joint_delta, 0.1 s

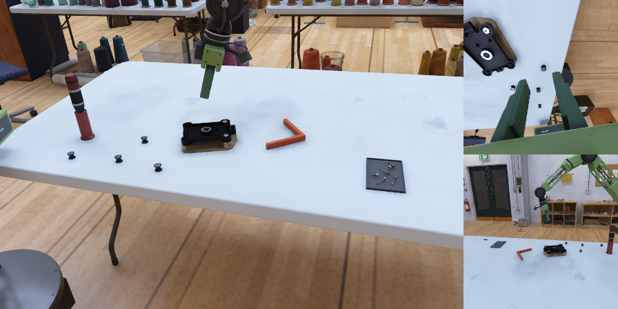R joints 0 40 91 0 65 1, 851 -3 235, -29 0 -96, -2 -100 0, 34. Torso joints 616. Base. Camera 946 -993 653, -3 85 -52, 100 0 -7

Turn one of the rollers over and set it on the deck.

R499515538504497498500 B500500500
